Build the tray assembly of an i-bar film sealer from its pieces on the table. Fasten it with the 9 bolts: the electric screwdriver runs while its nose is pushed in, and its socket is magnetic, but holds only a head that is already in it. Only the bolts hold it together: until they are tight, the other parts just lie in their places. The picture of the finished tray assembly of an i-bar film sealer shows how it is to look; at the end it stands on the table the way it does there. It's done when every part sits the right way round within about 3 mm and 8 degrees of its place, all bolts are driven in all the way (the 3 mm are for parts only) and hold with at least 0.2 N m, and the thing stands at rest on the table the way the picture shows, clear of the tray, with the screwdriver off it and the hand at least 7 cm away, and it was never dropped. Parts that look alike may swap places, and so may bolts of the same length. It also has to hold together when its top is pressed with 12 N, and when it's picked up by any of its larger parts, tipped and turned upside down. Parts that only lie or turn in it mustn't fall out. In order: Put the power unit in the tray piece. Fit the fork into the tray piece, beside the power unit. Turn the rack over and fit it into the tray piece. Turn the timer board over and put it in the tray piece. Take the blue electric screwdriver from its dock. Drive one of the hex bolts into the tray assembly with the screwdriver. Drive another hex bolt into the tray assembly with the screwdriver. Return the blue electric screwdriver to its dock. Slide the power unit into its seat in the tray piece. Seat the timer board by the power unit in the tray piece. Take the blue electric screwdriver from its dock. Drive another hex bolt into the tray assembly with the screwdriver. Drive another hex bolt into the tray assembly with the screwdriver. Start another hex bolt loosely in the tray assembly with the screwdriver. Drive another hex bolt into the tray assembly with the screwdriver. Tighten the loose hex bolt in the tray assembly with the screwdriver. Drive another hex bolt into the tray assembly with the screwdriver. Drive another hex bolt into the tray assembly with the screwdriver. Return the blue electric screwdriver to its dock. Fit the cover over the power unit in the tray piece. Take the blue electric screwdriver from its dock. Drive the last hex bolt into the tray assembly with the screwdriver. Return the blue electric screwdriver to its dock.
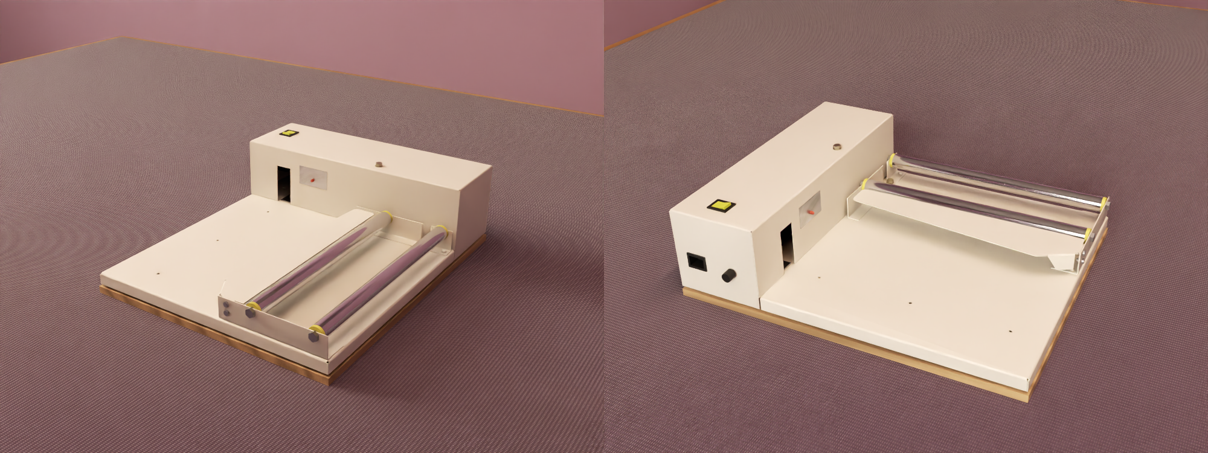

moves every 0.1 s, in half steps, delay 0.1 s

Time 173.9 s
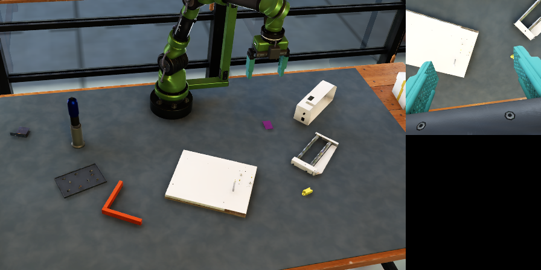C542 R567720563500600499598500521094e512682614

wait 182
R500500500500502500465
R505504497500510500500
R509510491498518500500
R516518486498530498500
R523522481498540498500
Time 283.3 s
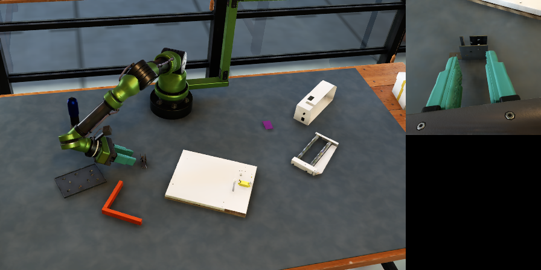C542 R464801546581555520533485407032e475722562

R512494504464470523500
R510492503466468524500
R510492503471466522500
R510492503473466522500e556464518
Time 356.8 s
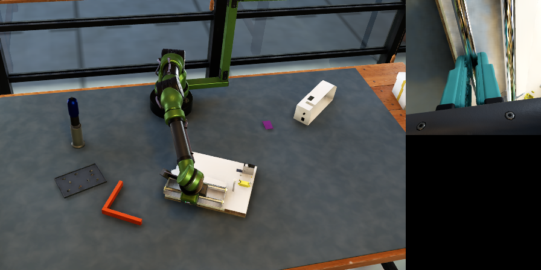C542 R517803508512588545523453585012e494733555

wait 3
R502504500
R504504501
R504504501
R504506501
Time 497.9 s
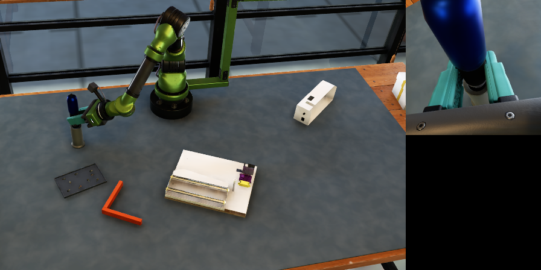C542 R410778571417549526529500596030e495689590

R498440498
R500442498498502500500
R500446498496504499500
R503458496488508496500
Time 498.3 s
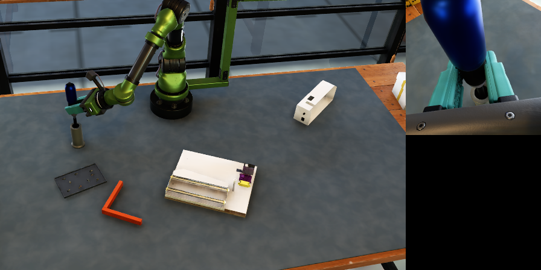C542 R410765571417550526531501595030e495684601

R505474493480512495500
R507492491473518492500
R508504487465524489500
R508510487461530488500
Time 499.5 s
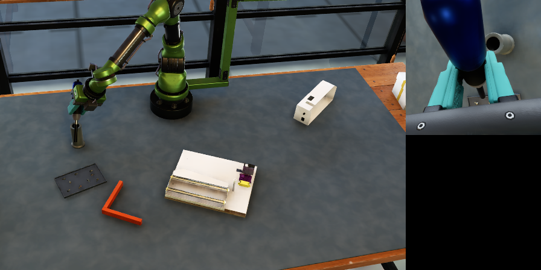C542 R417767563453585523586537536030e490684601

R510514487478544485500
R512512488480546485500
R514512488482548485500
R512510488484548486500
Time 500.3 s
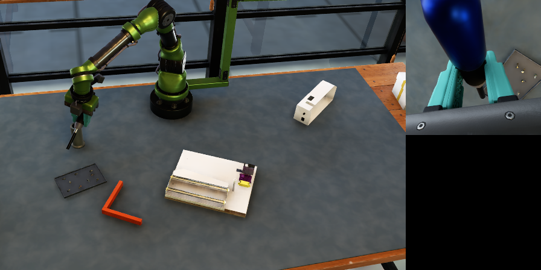C542 R422773558492598519590515460030e482689591

R512510488496550483500
R512510488498550484500
R512508488501548482500
R512508488503544482500
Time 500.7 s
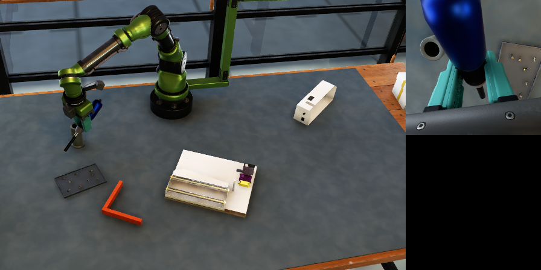C542 R424776555511598516570503429030e477694586

R510506487504538484500
R507504491506528489500
R505504495503520492500
hold
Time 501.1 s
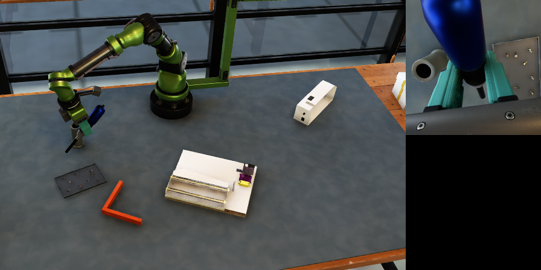C542 R426777552525596514549500413030e474697583

R502500500500502498500
hold
hold
hold
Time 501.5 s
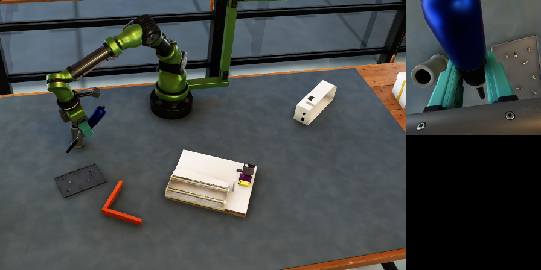C542 R427778552527595514547499412030e473697583

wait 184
R500498500500502500500
R501498496498510500500
R499500492494518499500
R499500490490526499500
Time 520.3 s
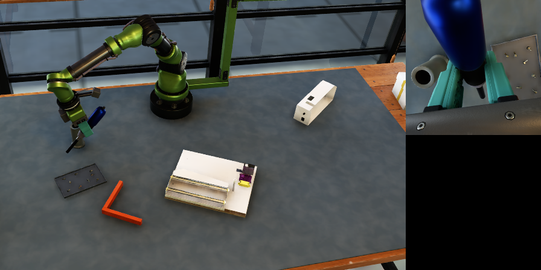C542 R427778552528595511542498409030e473697583

R500500486486536498500
R501500482484542496500
R501500482485546494500
R501500482485546490500
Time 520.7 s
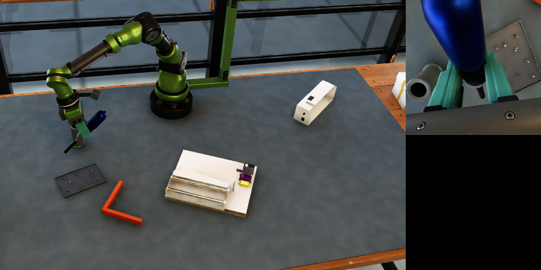C542 R427778548531595493515488402030e474695585

R501498480484546488500
R501498480484546486500
R499498480484546482500e500500500
R499498480485544480500
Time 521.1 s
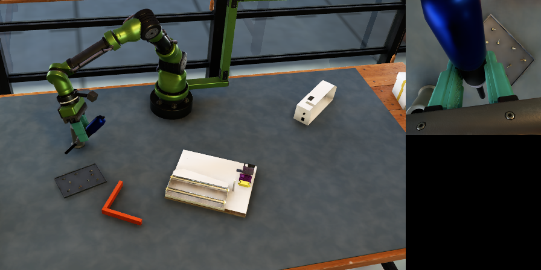C542 R427778544534589470478476405030e473695586

R501498480485542478500
R501498482486542474500
R499498482486540472500
R499496482486538470500
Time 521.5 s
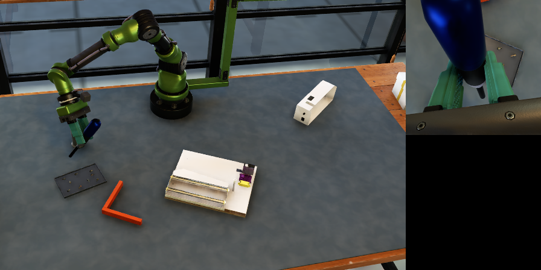C542 R427778539536578449444474421030e471696586

R501496482486538468500
R499496482487536466500
R501494482487532466500
R500494486486526468500
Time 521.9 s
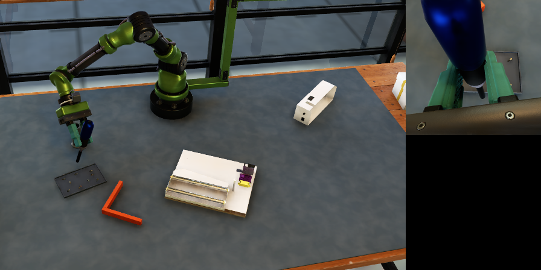C542 R427778535537563431419485443030e468697586

R500496488490522472500
R499498492493516477500
R501498494494510485500
R500498498497506493500
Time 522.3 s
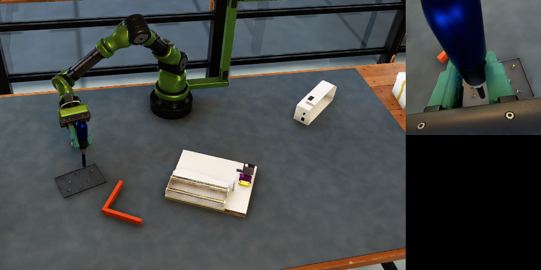C542 R427777533537550422410498456030e465699585

hold
hold
hold
hold
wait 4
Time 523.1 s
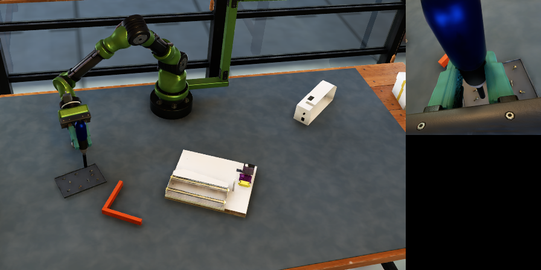C542 R427777533536549421409499458030e465699585

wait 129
R500500500
R504506501498506500500
R510512501498512500500
R514516502500516500500
R514520502500518498500
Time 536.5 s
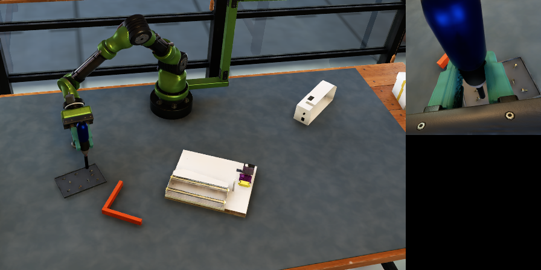C542 R429779533530549418406499465030e468698585

R510516503500512498500
R504510503
R502506500
R502504500
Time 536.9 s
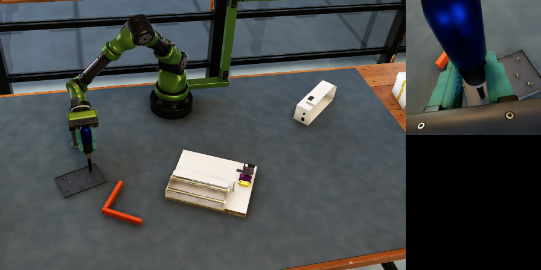C542 R430782533526549417405500470030e469698584

R500502502500502500500
hold
R499502508500504500500
R500502512502508500500
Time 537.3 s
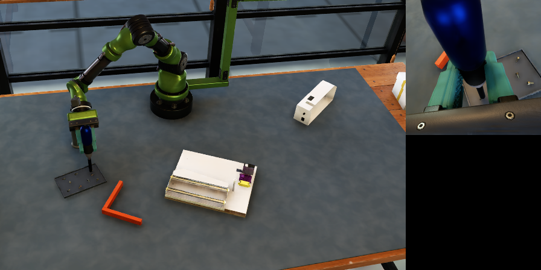C542 R430782534524548416404500472030e469698584

R498502516502514500500
R497502518502516500500
R499504518502516500500
R499504518502514500500
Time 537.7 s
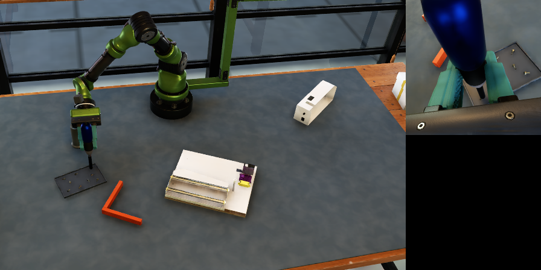C542 R430782537514548414401500483030e472696586

R500504514500508500500
R501502510500504500500
R501498506
R502492502
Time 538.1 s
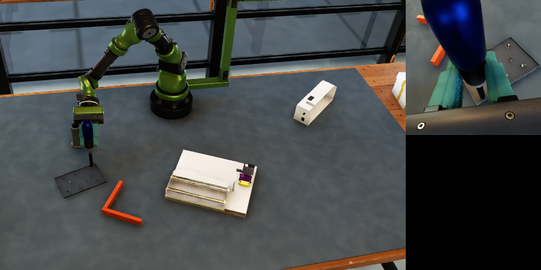C542 R430782540510548413401499488030e473694587

R504490499
R505490497
R509496493
R511504493
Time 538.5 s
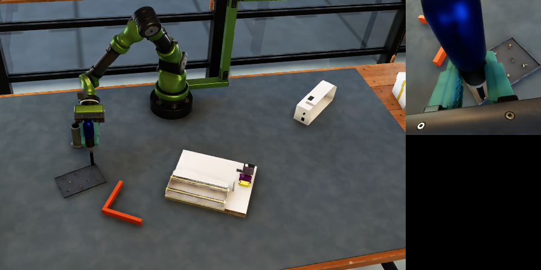C542 R431781539511549413401499488030e474693588

R508510497
R504514501
R497510506
R495504509
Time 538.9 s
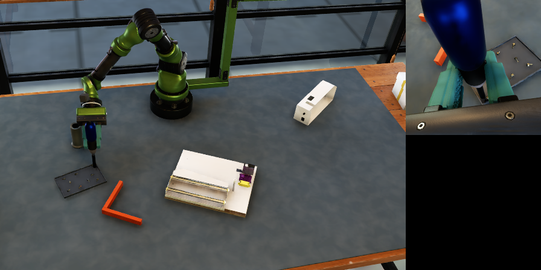C542 R432784539511548413401500488030e473695587

R495500505
R496500501
R499498496
R501496494
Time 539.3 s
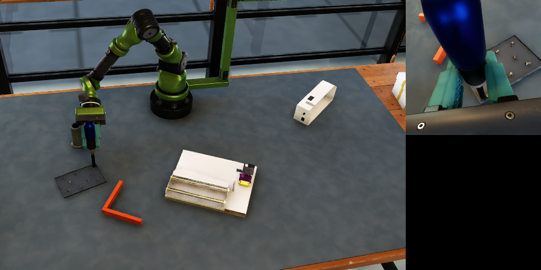C542 R431784539511548413401500487030e473695587

R501492492502502500500
R499488492506504501500
R496486485514508502500
R491490477524516501500e557486500
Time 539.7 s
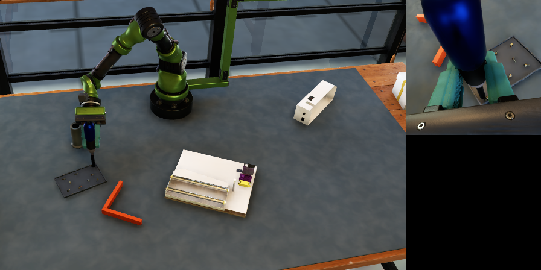C542 R431782537508554416400500491030e478692588

R487498466534522501500
R481504461540526500500
R475510460543528498500
R473514462541530496500
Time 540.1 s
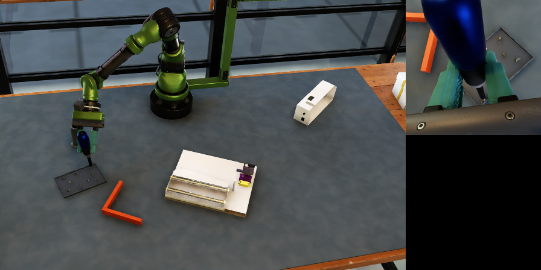C542 R427783529494576435400500509030e491693584

R469516465541530494500
R464516469542528490500
R462520472540530488500
R461524476538530487500
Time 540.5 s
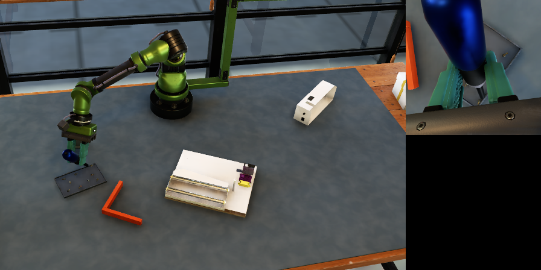C542 R420787522489593465405500531029e494707569

R461528478539528483500
R460530482537528481500
R461532488535526483500
R465530491531524482500
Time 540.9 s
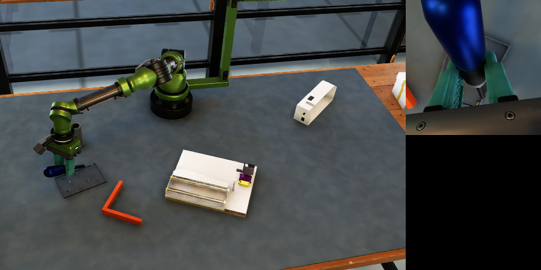C542 R411794518498600496414500550029e479726560

R471526494525520483500
R478518497518516486500
R488510496509510491500
hold
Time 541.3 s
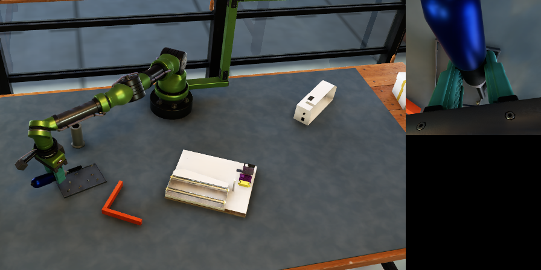C542 R406799518508599511421500561029e460740561

hold
hold
hold
hold
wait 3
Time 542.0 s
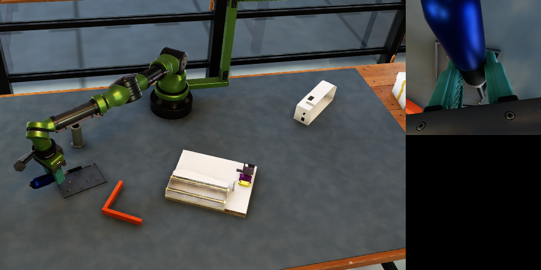C542 R406799517508599511421500561029e460740562

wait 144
R502500500
R508502503
R515504506
R523506511
R526508516502500500500
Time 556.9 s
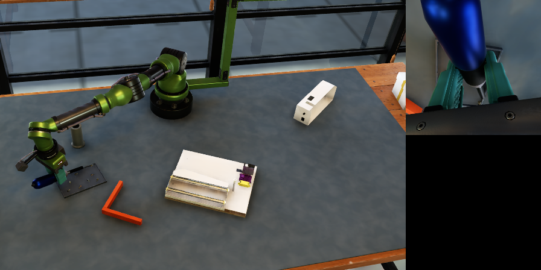C542 R408800518508599510421500561029e466737560

R522506515
R514504512
R509502507
R505502507
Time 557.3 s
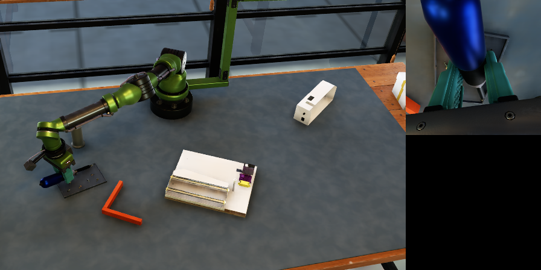C542 R413801521508599511421500561029e472734558

R505502507
R503502505
R503502505
R505502505
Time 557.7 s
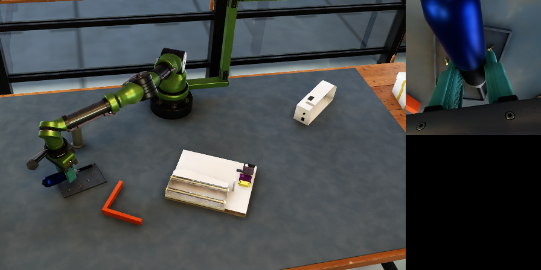C542 R414802522509599511421500561029e473734558

R503502505
R503502505
R503502507
R505502507
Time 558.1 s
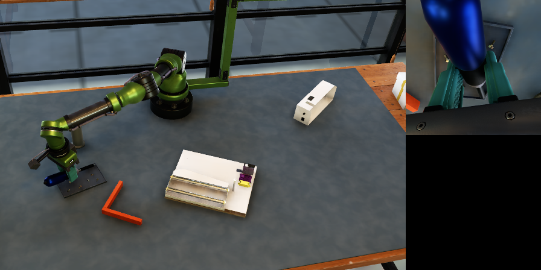C542 R415802523509599511421500561029e475733558

R505502507
R505504505
R505502505
hold
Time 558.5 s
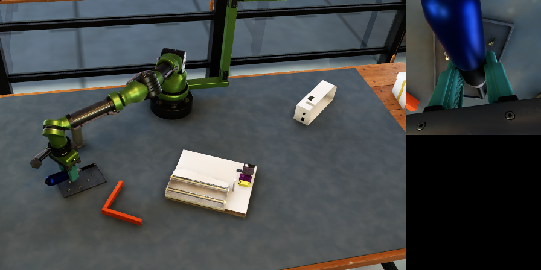C542 R416802523508599511421500561029e476732558

hold
hold
R503502505
hold
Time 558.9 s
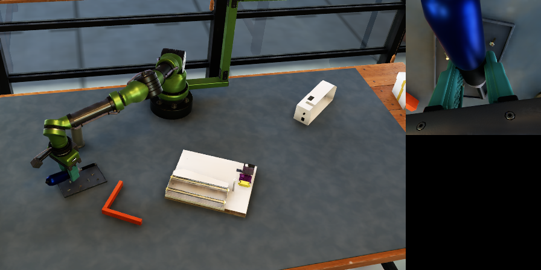C542 R416802524508599511421500561029e477732558

R502502502
R500500500
R497500495
R491498493
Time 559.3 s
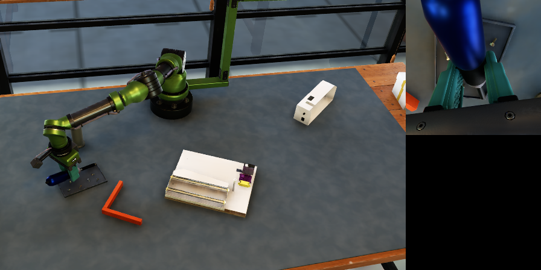C542 R416802523508599511421500561029e476732558

R484492488
R480488487
R476488484
R474488484
